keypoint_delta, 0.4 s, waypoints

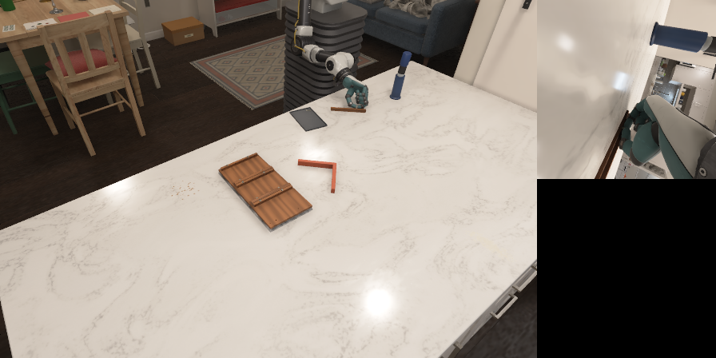R 357 820 1338, -14 50 -86, 99 7 -13, 0, tips 18 40 106, 19 53 108, 6 43 72, -10 41 64, -21 40 58. Base. Camera 832, -1 67 74, 100 1 0

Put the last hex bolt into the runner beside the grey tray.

R500500500496500500504500499t500495500i499506500m500500501r500500500l500500501 B500500500
